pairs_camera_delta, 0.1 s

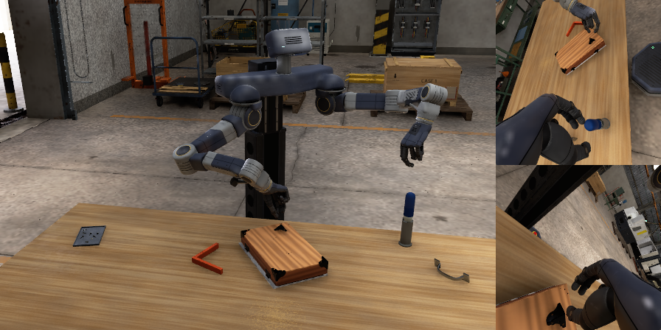R 112 174 1877, 30 92 24, 46 -36 82, 25, tips 15 27 125, 23 67 125, 6 66 125, -10 40 66, -21 39 59. L 589 -17 1793, 29 85 44, 85 -44 29, 29, tips 15 -25 124, 24 -68 126, 7 -69 125, -10 -40 66, -21 -39 60. Base. Camera 946, -1 -93 -35

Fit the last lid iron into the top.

R: position x=+0 y=-2 z=-9 rotation rx=+7.3 ry=-4.2 rz=+1.0 index index_x=+0 index_y=+1 index_z=+1 middle middle_x=+0 middle_y=-1 middle_z=+0 ring ring_x=+0 ring_y=+0 ring_z=+0 little little_x=+0 little_y=+0 little_z=-1 | L: position x=+0 y=+0 z=+0 grip=-1 thumb thumb_x=+0 thumb_y=+0 thumb_z=+0 little little_x=+0 little_y=+0 little_z=+0
